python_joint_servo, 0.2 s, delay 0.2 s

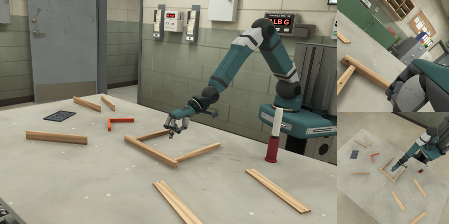R joints -6 34 111 -23 0, 687 83 68, 36 4 -93, 93 11 36, 0, tips 21 44 80, 18 48 125, 6 43 75. Torso joints 508. Base. Camera 1109 1094 501, -35 -89 -29, -93 35 6
arm.servo_j([-0.108, 0.591, 1.945, -0.410, -0.006])
arm.gripper.move(0.000)
arm.move_thumb(0.021, 0.044, 0.080)
arm.move_index(0.018, 0.048, 0.125)
arm.move_middle(0.006, 0.043, 0.075)
torso.move(0.508)
base.move(0.000, 0.000, 0.000)

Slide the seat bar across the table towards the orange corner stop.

arm.servo_j([-0.184, 0.452, 2.211, -0.532, -0.001])
arm.move_thumb(0.021, 0.044, 0.081)
arm.move_index(0.017, 0.048, 0.124)
arm.move_middle(0.006, 0.043, 0.074)
